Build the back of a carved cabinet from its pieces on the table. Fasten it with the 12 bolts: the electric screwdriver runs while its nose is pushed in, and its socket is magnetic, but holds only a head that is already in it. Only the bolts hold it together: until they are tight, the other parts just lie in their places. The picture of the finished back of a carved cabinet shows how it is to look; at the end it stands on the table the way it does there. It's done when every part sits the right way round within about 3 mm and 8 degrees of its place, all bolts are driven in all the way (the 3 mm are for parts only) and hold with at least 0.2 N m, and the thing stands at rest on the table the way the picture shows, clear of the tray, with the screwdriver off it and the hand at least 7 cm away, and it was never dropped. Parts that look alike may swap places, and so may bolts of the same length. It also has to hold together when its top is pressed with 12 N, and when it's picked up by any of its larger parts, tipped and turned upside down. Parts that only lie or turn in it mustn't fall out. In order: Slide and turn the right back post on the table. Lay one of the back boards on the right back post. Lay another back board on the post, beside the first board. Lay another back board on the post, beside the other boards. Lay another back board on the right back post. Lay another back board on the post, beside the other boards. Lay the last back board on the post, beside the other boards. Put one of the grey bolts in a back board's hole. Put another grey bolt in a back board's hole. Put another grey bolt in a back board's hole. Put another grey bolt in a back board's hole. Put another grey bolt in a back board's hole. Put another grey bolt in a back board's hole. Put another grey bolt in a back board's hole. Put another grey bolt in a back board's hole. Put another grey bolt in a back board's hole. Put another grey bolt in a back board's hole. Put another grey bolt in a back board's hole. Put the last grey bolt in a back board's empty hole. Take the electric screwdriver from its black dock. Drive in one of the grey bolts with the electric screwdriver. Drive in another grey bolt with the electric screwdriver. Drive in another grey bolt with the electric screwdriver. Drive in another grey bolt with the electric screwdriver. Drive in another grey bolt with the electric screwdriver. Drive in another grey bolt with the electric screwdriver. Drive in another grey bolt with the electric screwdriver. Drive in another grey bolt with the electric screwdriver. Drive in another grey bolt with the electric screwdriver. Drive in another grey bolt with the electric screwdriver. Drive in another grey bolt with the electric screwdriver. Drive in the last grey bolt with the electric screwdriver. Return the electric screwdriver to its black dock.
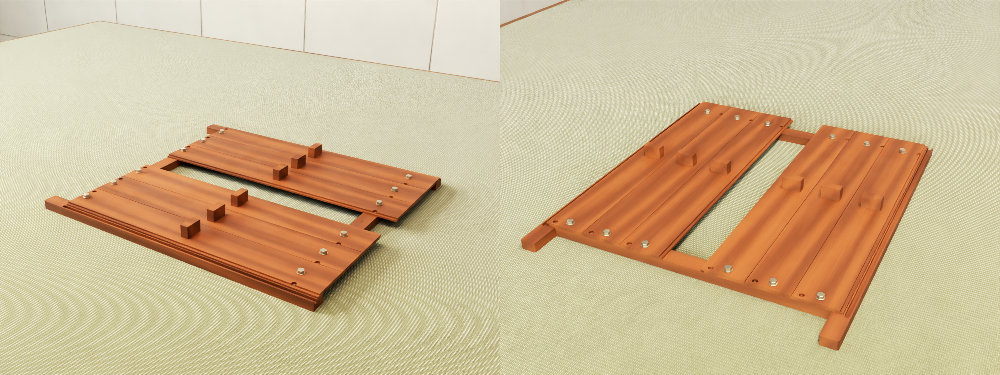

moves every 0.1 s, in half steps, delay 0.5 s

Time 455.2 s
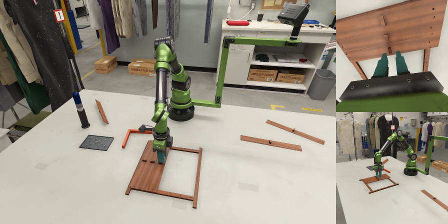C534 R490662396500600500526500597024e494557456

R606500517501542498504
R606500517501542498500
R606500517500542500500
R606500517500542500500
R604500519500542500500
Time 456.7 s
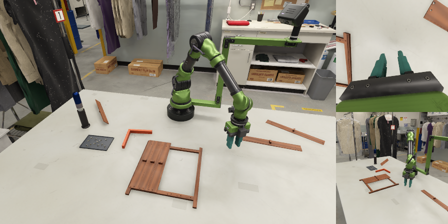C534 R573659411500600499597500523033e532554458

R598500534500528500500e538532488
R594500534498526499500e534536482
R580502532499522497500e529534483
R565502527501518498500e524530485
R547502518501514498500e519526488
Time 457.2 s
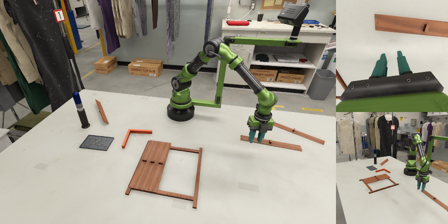C534 R600660418500600500600500493030e547560458

R531502513500508500500e512520489
R516502508500504500500
hold
hold
hold
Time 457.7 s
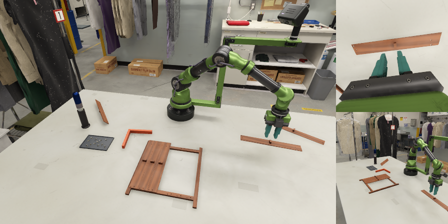C534 R622660426500600500596500472030e556569455

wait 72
R500508500
R499522502
R499532504500502500500e499514485
R499534504
R497532501
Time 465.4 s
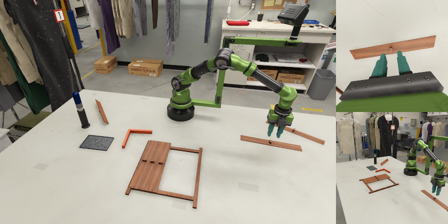C534 R625660427500600500595500470030e558572453

R497528501
R500520500
R500516500
R500510500
hold
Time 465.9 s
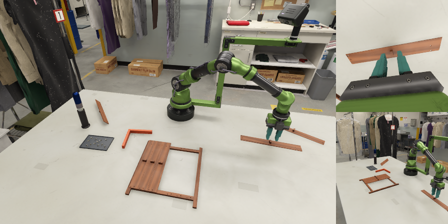C534 R624667428500600500595500469030e558574451

hold
R500500500500500500470
hold
hold
hold
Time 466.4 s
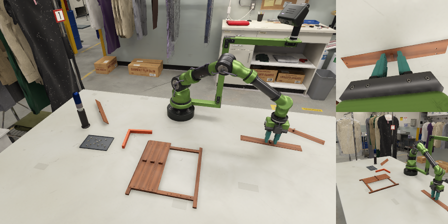C534 R624671428500600500595500469030e559576450

hold
hold
hold
hold
hold
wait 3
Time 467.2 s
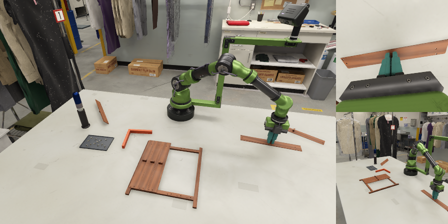C534 R624671428500600500595500469007e560576450

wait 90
R500496500
R498480499
R491460497500498500500
R469446485500490500500e460466499
R441444474500480500500
R416464463500472500500
R400486457500466500500
R395498455500464500500
R395500460500462500500
R394500464499462502500
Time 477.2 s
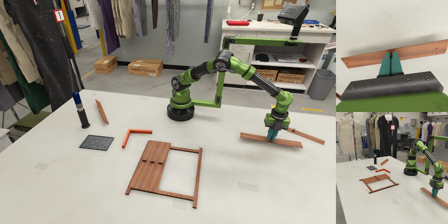C534 R621664427501600499596499472007e555572451

R392498465499460502500
R389498466500458500500
R390500469500456500500e427486502
R391502471499454502500
R391500471499454502500
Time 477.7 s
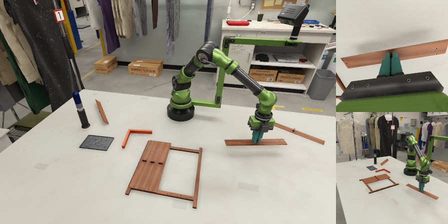C534 R596659416501600499600499502007e536562449

R391500471500452500500
R390500470500452500500
R390498470500452500500
R389498472500450500500
R390496470499450502500
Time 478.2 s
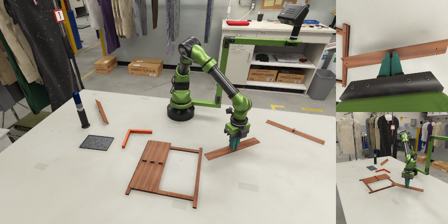C534 R567659407501600499592500540007e518558450

R390496469499452502500e440512507
R392498469502454501500
R398502471500456500500
R411508476500462500500
R432514483500470500500
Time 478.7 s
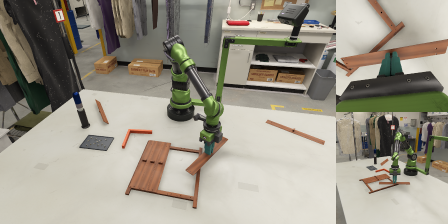C534 R537659400502600499565499576007e501557453

R459522490499482502500
R482526496
R496516499
hold
R502500501
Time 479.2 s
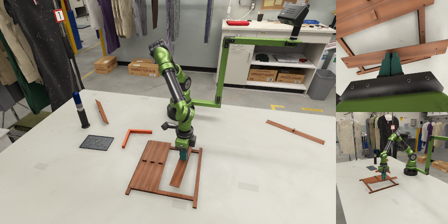C534 R510659392502600500530499595007e487561454

hold
hold
hold
hold
hold
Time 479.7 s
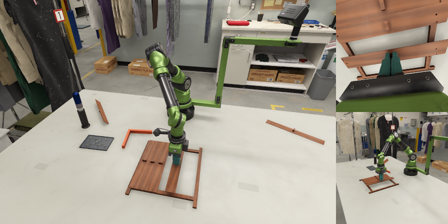C534 R504663391501600500523500597007e484564453

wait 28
R500504500500498500500
R502518501
R502530501
R502526501
R500516500
R500508500
R500504500
hold
hold
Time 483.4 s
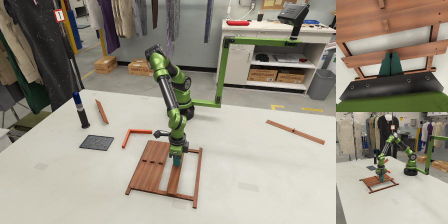C534 R505667391501600500522500598007e484565451

hold
hold
Re511496498
hold
hold
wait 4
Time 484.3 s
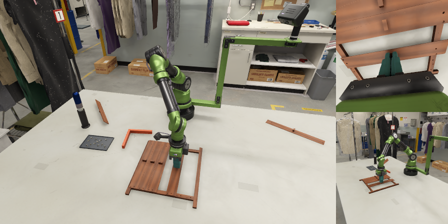C534 R505669391501600500522500598007e485566450

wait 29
R502504501
hold
R500502500
hold
hold
hold
R500502500
hold
hold
hold
hold
Re522490497
hold
hold
hold
hold
hold
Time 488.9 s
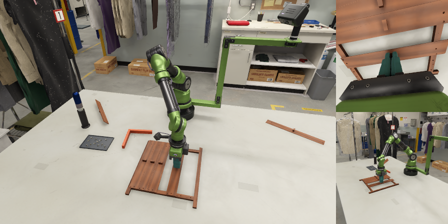C534 R505669391501600500522500598007e485565450

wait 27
R502502501
hold
R501502503
hold
R499502502
hold
R500502500
hold
hold
hold
hold
hold
Re516494497
hold
hold
hold
hold
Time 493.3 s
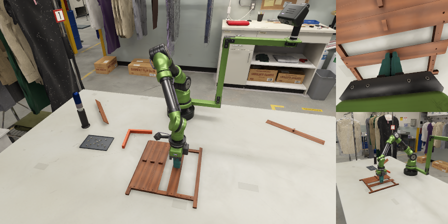C534 R505669391501600500522500598007e488564450

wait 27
R500502500501498498517
hold
hold
R500502500500500500500
hold
hold
hold
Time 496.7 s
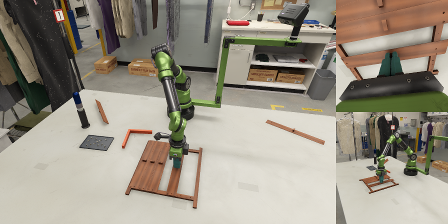C534 R505669391501600500522500598007e490563450

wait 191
R500490500
R500472500
R489454507500508500500
R472438520500522500500
R449442537500538500500
R429466554500556500500
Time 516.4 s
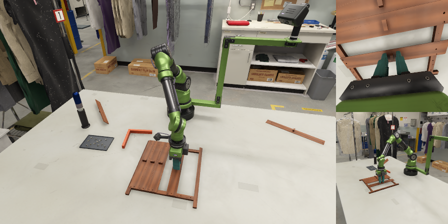C534 R505669391501600500522499598024e490563450

R417488564500570500500
R415498570500576500500
R416500573502578501504
R420502574502580501500
R424502573502580501509
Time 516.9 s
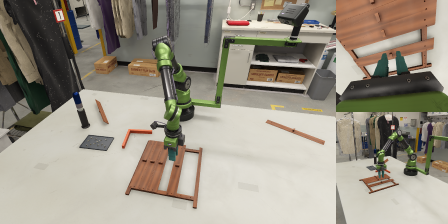C534 R499657395501600500536500593024e491556459

R427502576502580501500
R430502575500580500512
R432500574500580500500
R433498572502578501507
R437496571502578501500
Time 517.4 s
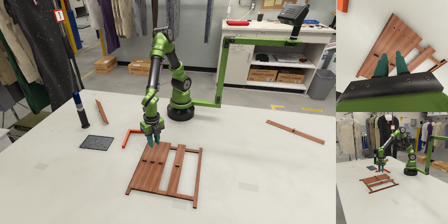C534 R477656414501600499587500549024e492549473

R442496571502578501505
R442498571502580501500
R440500570500580500504
R440502570500580500500
R440502570502578501500
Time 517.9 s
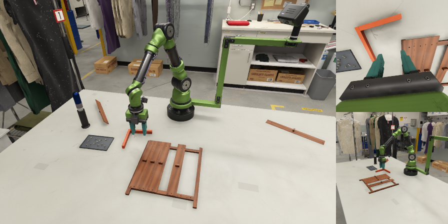C534 R458656434500600499597500477047e493547480

R440502575502578501500
R439502578500580500500
R433502578500580500500
R428500579502578501500
R428498581502576501500
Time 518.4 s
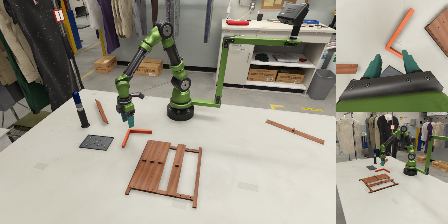C534 R442656453500600499556499417056e491546484

R427498583500572500500e457524489
R425502582500568500500
R423504577500562500500e442538484
R419504576500556500500e438546485
R416500571502550501500e437552487
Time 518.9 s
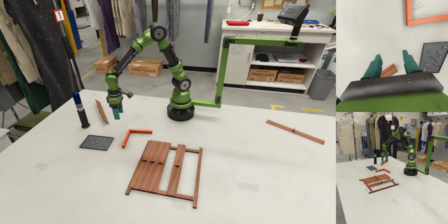C534 R425656473500600500486500401056e484549486

R416498571502544501500e436560491
R421498564499536502500e437566491
R431500552499528502500e443566493
R447508537500520500500e455558495
R468518519502512501500e469544491
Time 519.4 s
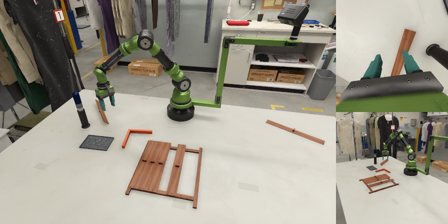C534 R404656494500600499431500427056e469558483

R487520508
R495510502
Re499504496
R500500500
hold
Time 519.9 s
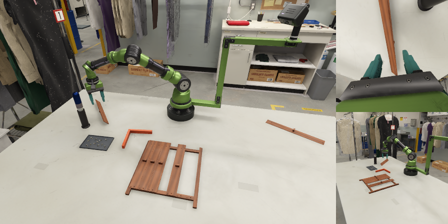C534 R386657509501600499412500452056e453575481

hold
hold
hold
hold
hold
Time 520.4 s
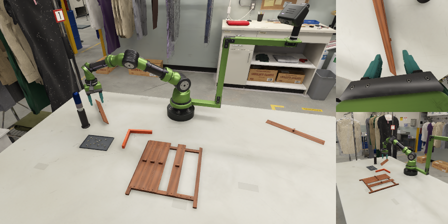C534 R384659511500600500411500454056e451579480

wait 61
R502504501500500500497
R503514503499502502500
R505524504499504502500
R506528502
R504526501500502500497
R502524501
R502522501500500500497
R500520500
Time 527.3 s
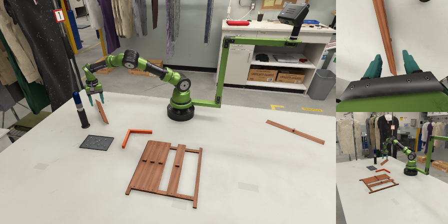C534 R384661511499600500411499455053e451579480

R499516502500500500497
hold
R500502500500500500497
hold
R500500500500500500497
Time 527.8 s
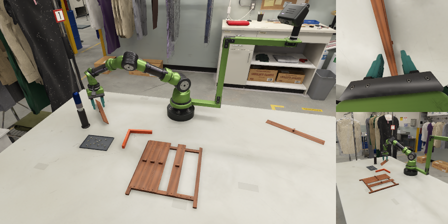C534 R385668511499600500410499456047e450581479

hold
R500500500500500500497
hold
R500500500500500500497
hold
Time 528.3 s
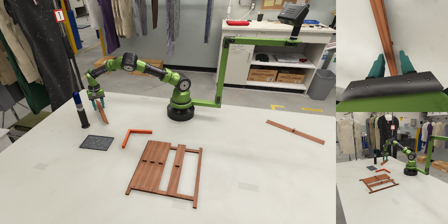C534 R385669511499600500410499456038e449582479

R500500500500500500497
hold
R500500500500500500497
hold
R500500500500500500497
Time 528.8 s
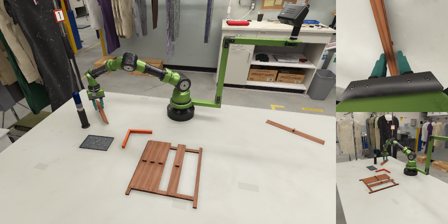C534 R385669511499600500410499456032e449582479

hold
R500500500500500500497
hold
R500500500500500500497
hold
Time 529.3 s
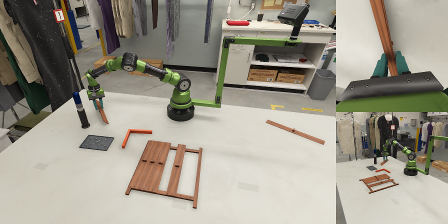C534 R385669511499600500410499456023e449582479

R500500500500500500497
hold
R500500500500500500497
hold
R499502497499500502497
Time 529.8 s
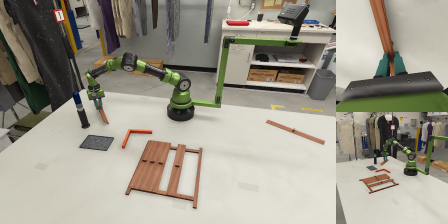C534 R385669511499600500410499456017e449582479

hold
R499504497
hold
R499502497
R499498497
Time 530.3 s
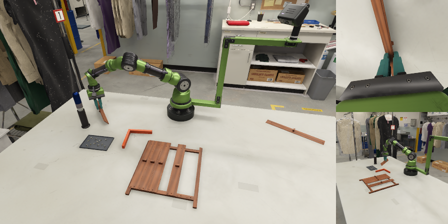C534 R385669512500600500410500456012e450582479

R499494497
R501492498498502499497
R500490500
R499490502500500500500
R498494499500500500497
R501504498
hold
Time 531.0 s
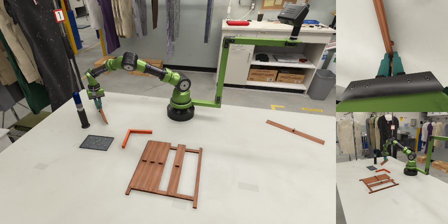C534 R385668511499600500410499456010e450581479

hold
hold
hold
hold
hold
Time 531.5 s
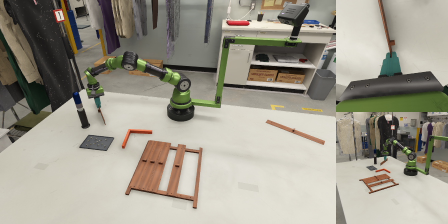C534 R385666511500600499410499456003e450581480

hold
hold
hold
hold
R504506501501500498500
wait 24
R504490499500500500500
R505470498499500502500
R516460491491500520500
R535468485480500540500
R545478480475500548500
R544492481478500545500
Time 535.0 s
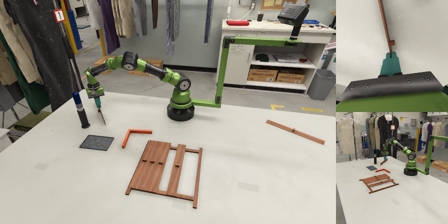C534 R385666511500600499410499456003e450581480

R541504485479500542500
R539510484480500540500e540462550
R537518485481500538500e518482534
R534528486481500536500
R526530492485500531500e471522498
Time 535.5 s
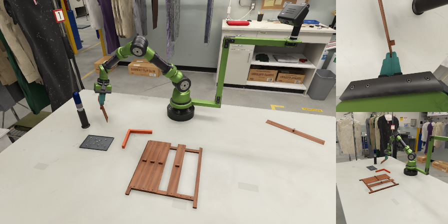C534 R392659507472595485415468458003e463564482

R513530498493502521500e462532483
R504528499497500509500e464532477
R500522500
R500512500e486516485
R500510500
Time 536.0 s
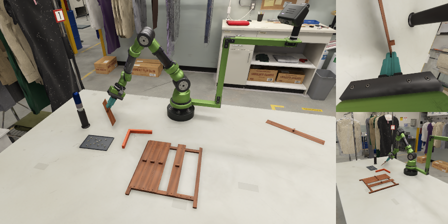C534 R402664503442576470432435467003e471556492

Re491512484
hold
R498508499503500499500
hold
hold
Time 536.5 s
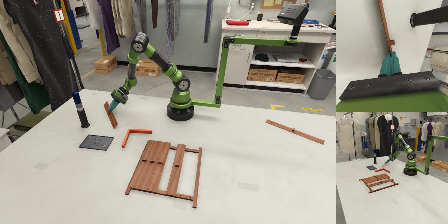C534 R404668503436570468437429470003e464562488

hold
hold
hold
hold
R498508499501500498511
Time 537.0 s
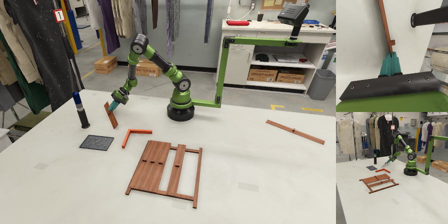C534 R404669503436570468437428469003e463563486

hold
hold
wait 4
R506500502
R513502505e499502496
R520504509
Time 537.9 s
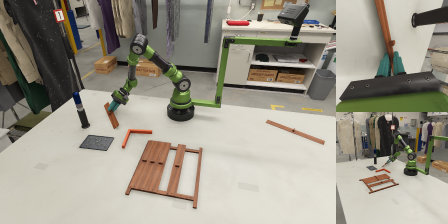C534 R404670503436570468437429469014e462563486

R524506510e494506494
R529506514e492510491
R531506515e492512487
R527506514
hold
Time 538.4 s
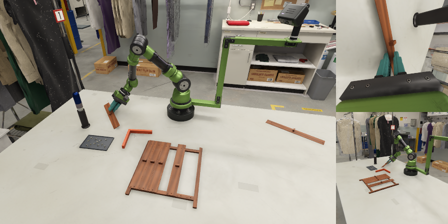C534 R405670504436570468437429469014e462563486

hold
hold
hold
hold
hold
